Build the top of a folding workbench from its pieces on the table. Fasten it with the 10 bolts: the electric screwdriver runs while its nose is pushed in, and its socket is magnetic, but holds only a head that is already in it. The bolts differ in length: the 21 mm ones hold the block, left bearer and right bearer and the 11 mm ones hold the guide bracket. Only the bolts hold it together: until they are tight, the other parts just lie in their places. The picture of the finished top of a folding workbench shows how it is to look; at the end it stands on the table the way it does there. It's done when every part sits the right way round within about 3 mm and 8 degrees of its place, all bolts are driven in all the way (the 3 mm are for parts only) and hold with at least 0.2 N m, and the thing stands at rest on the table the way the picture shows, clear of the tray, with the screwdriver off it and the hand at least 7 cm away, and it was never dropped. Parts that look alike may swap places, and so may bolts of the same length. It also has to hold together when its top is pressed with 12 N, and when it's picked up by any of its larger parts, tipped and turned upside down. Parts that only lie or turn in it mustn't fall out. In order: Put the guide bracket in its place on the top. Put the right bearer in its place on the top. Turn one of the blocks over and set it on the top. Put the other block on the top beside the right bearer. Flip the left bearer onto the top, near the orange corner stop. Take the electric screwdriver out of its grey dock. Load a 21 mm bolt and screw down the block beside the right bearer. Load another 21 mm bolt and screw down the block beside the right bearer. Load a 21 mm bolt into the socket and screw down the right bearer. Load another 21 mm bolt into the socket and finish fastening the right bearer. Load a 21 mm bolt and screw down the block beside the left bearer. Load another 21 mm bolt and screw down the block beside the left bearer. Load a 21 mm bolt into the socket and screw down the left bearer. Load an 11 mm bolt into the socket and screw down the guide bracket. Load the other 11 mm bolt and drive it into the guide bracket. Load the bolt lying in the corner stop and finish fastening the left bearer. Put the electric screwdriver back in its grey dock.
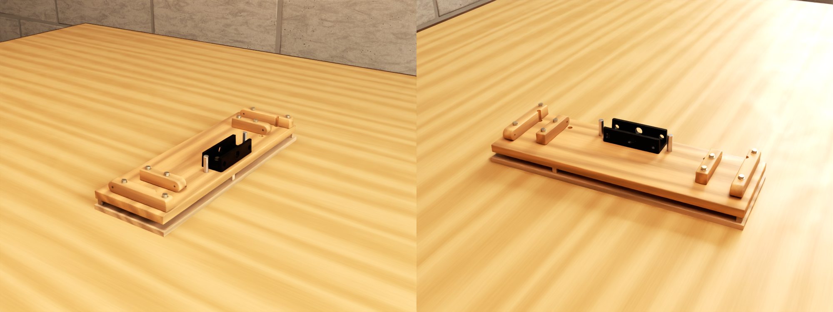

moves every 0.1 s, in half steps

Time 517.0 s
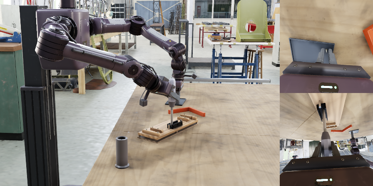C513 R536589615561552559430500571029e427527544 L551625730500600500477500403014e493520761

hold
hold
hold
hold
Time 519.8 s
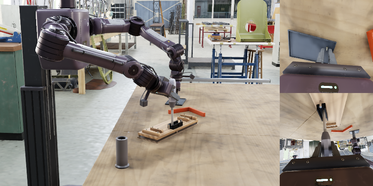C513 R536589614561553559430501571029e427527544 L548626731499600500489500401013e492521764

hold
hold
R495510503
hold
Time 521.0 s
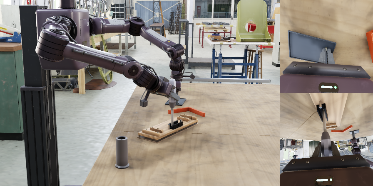C513 R536590614561552559430501571029e427527544 L549626731499600500490500401005e492521763

hold
L504502499
hold
hold
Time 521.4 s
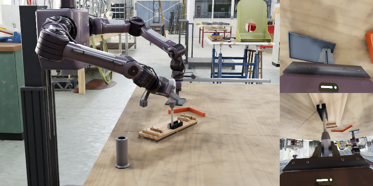C513 R536590614561552559430501571029e427527544 L549626731499600500490500401005e492521762

hold
L500502500501500498495
hold
hold
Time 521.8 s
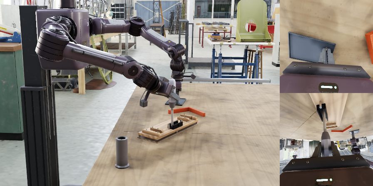C513 R536590614561552559430501571029e427527544 L550626730500600500490500401005e492521763

hold
hold
hold
R495508503
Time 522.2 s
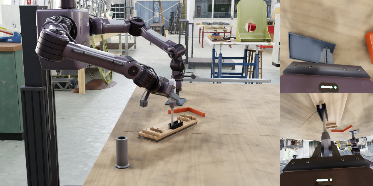C513 R536590614561552559430501571029e427527544 L550626730500600500490500401001e492521763

hold
R495508503
hold
hold
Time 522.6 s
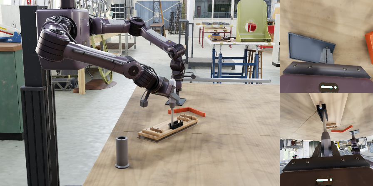C513 R536590614561553559430501571029e427527544 L550626730500600500490500401001e492521763

R493508502
hold
hold
hold
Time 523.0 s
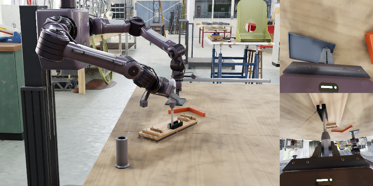C513 R536590614561552559430501571029e427527544 L550626730500600500490500401002e492521763

hold
hold
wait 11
L497500503
L497488501
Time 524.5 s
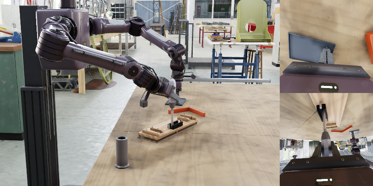C513 R536590614561552559430501571029e427527544 L550626730500600500490500401002e492521763

L496472499500502500500
R493508502 L495456484493506496500
L492452464484512491500
L491460449474522482500
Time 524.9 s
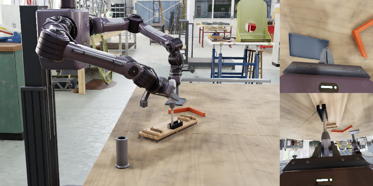C513 R536590614561552559430501571029e427527544 L549617725505599491482492402002e490517768

L488468438465530472500
R495508503 L483474432458534466500
L484478430457534462500
R495508503 L484482428461532457500
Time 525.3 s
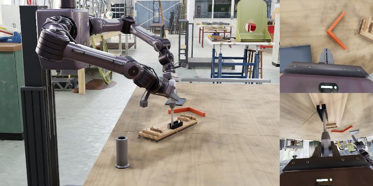C513 R536590614561553559430501571029e427528544 L545612710524588459454473416002e478520782

L484486428462532453500e457526537
Re510500501 L485488426463530451500
R496510501 L487488427465526450500e479538514
L484488428466522448500
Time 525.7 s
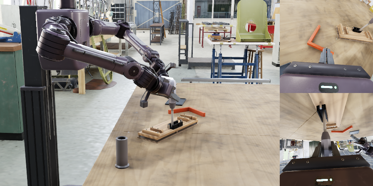C513 R536590614561553559430501571029e428527544 L542609693540561431427476436002e471527789

L486484429467520444500
L486490431471516445500
L489490434474512448500
L488492438481508461500
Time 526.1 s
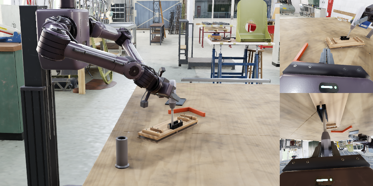C513 R536591614561553560430501571029e428527544 L540607678548527417414495448002e472538785

L487492446487504475500
L490492459493502487500e521522473
L494496473497500495500
L496498484499500497500
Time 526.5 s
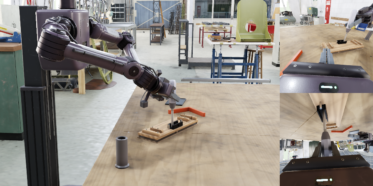C513 R536591614561553559430501571029e428527544 L538605670550519415414500450002e476543780

hold
hold
hold
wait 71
R495508503499500504500
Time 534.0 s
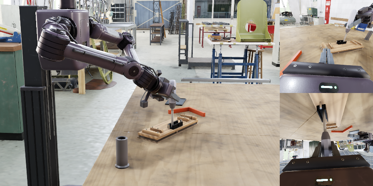C513 R536591614561553559430501571029e428527544 L538605669549518415414500450002e476544780

R499504504496500505500
R506500508493500508500
R510502514488500513500
R512506521481500515500
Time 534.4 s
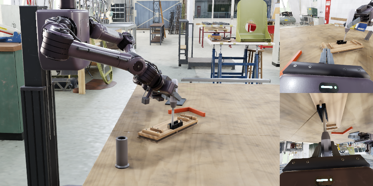C513 R538590616557560556430501571029e432527545 L538605669549518415414500450002e476544780

R516508524478500516500
R516510524478500516500
R516510524478500516500
R514508523479500514500
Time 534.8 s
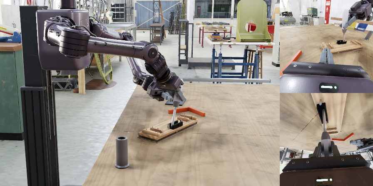C513 R541592620549574546430503571029e446525550 L538605669549518415414500450002e476544780

R508494515487500509500
R503476509
R499456510
R499444518503500497500
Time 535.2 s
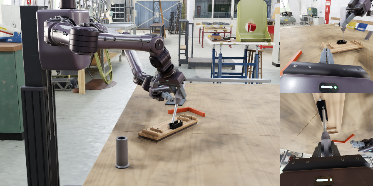C513 R543589624545580540430504571029e452523553 L538605669549518415414500450002e476544780

R498442541506500495500
R497444564509502492500
R495450578512502489500e517494512
R493456584517502486500 L497498501
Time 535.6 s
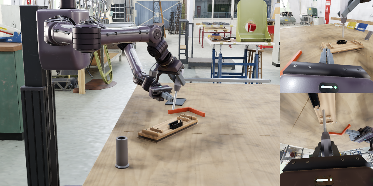C513 R543578634549576543430504572029e454522555 L538605669549518415414500450002e476543779

R490462587517502484500
R487466584517502486500
R489462582519500487500e524506518
R489464582517500486500
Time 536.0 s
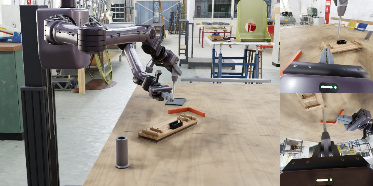C513 R542569655557563552432501573029e458523557 L538605669549518415414500450002e476544780

R491470577514502488500
R494478567511502491500
R495498551506500495500
R498508533503500497500
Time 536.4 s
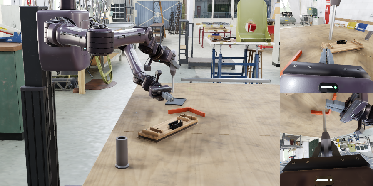C513 R541566670562555556433500574029e465526563 L538605670549518415414500450002e476544780

R499514516
R496516505
R496508499
hold
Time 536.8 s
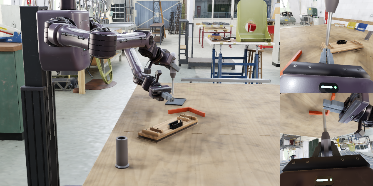C513 R541569673562554557433500574029e466528564 L538605669549518415414500450002e476544780

hold
hold
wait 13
R496500501
R496504501
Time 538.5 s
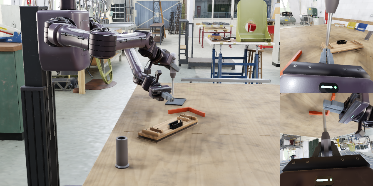C513 R541569673562554557433500574029e466528564 L538605669549518415414500450002e476544780

R496506499
R498506499500500500500
R498504499
R498504499
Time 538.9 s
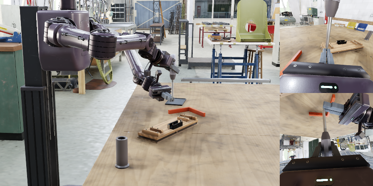C513 R541571673562554557432500574029e466529564 L538605669549518415414500450002e476544780

Re503494503
R496500499 Le504498495
R496500499
hold
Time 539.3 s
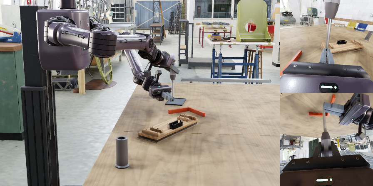C513 R541572673562554557432500574029e466528564 L538605670549519415414500450002e476544780

hold
R497500497
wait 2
R498500499
hold
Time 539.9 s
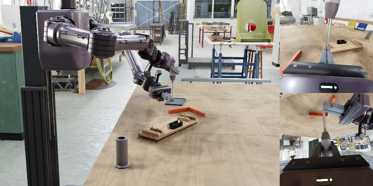C513 R541572672562554557433500574029e466528564 L538606669549519415414500450002e476544780

hold
hold
R496500499 L498494499
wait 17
R498502499499506502500 L498496499498492499500
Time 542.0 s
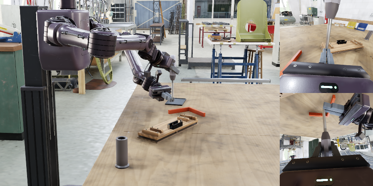C513 R541572672563554556433500574029e466528564 L538605669550519416414500449002e476544780

R499502496499522502500 L498496499498478499500
R499500496500532500500 L498494499499468497500
R499502496500536500500 L497494501499464497500
R499500496500526500500 L497496503500474500500
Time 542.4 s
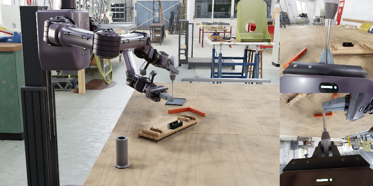C513 R542572671574554541452500588029e469529568 L538605669569519430428500430001e475549778

R498500499500508500500 L499498502500494500500
R497502501500490500500 L498498499498512499500
R495502503497474501500 L496498499498526499500
R494500505497466501500 L495496496499534497500
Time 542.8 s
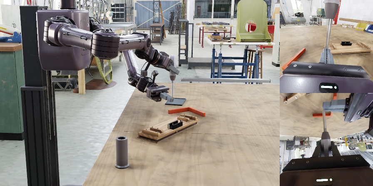C513 R542572672569554549442500582029e468529567 L538605669560519422421500439001e475547779

R494500505500464500500 L496494499499536497500
R492500504500464500500 L496496499500536500500
R493498502498464499500 L496494499500536500500e520478489
R493498502498466499500 L496494499500534500500
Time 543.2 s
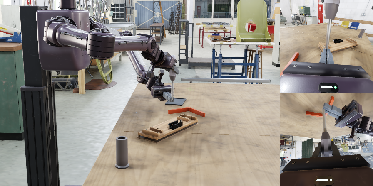C513 R541572673553554566422500562029e465529563 L538605669536519409407500464001e477542779

R494500500499470502500 L498494499500530500500
R496500501497480501500 L497494501498520499500
R498500499498498499500e506492506 L499496502498502499500
R501502498498516499500 L499496502499484497500
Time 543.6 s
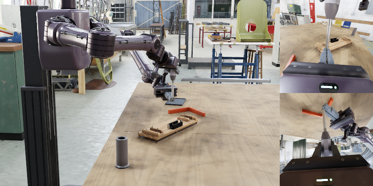C513 R541572673546554570417500555029e464528563 L538605669527519406404500472002e479541777

R499502497498528499500 L498496499499472497500
R499500496498532499500 L497496501500468500500
R501500496500530500500 L499494502500470500500
R501500496500522500500 L499498504498478499500
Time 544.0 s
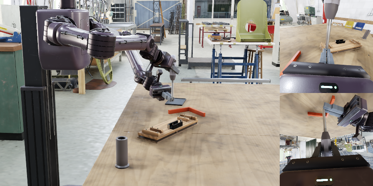C513 R541572673559554560429500570029e465528564 L538605669546519413412500453002e476543780

R499500497500512500500
hold
R497500497 L498496499
hold
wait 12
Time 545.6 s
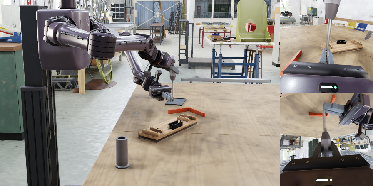C513 R541572672562553557433500574029e465529564 L538605670549519415413500450002e476543780

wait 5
L498496499500498500500
R499502497497512501500 L498496499500486500500
R499502496497528501500 L498496499499472497500
R499502496499534502500e523500526 L497496501499466497500
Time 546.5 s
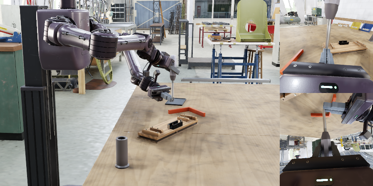C513 R542572672568554550440500580029e467529566 L538605669558519421419500441001e475546779

R499502496500534500500 L499496502498466499500
R501502498500520500500 L499494502498480499500
R499502502500500500500 L500494500498500499500
R497500501500484500500 L499494497499518497500
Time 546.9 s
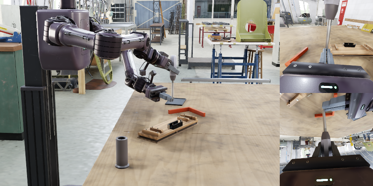C513 R542572672574554540452500588029e470530569 L538605670569519430429500430002e475549778

R495500503499470502500 L495496496501530498500
R492500504499464502500 L495496496500536500500
R492500504498464499500e488490486 L497496497498536499500
R492498504498464499500 L498496499498536499500e517480493
